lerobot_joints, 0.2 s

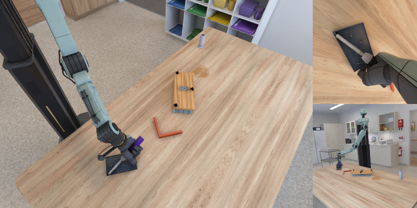R joints 79 28 50 25 -70 166, 289 -606 36, 50 -63 -59, 5 70 -71, 0, tips 44 76 123, 27 49 77, 7 48 77, -13 45 71. Torso joints 760. Base. Camera 229 -986 945, 21 59 -78, 94 -34 0
{"j1.pos": 79.1, "j2.pos": 27.9, "j3.pos": 50.2, "j4.pos": 25.1, "j5.pos": -69.5, "j6.pos": 165.9, "grip.pos": 0, "thumb_x.pos": 44.0, "thumb_y.pos": 75.6, "thumb_z.pos": 123.4, "index_x.pos": 27.2, "index_y.pos": 49.2, "index_z.pos": 77.4, "middle_x.pos": 6.9, "middle_y.pos": 48.4, "middle_z.pos": 77.2, "ring_x.pos": -13.3, "ring_y.pos": 45.4, "ring_z.pos": 70.9, "t1.pos": 760.3, "forward.pos": 0.0, "left.pos": 0.0, "turn_left.pos": 0.0}

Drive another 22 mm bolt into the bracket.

{"j1.pos": 79.9, "j2.pos": 23.6, "j3.pos": 56.3, "j4.pos": 27.3, "j5.pos": -64.9, "j6.pos": 165.1, "grip.pos": 0, "thumb_x.pos": 43.6, "thumb_y.pos": 76.9, "thumb_z.pos": 122.5, "index_x.pos": 27.7, "index_y.pos": 56.5, "index_z.pos": 70.3, "middle_x.pos": 6.8, "middle_y.pos": 54.4, "middle_z.pos": 72.3, "ring_x.pos": -12.6, "ring_y.pos": 46.3, "ring_z.pos": 67.8, "t1.pos": 760.2, "forward.pos": 0.0, "left.pos": 0.0, "turn_left.pos": 0.0}
